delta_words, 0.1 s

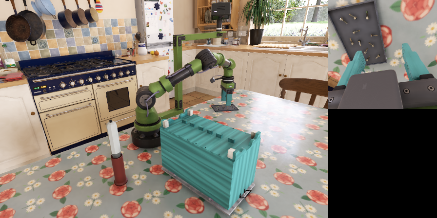R 357 433 1115, 0 100 0, 5 0 -100, 70. Camera 500, -2 39 92, 100 5 0

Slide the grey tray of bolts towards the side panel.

R left 1 down 6 near 1 close 40
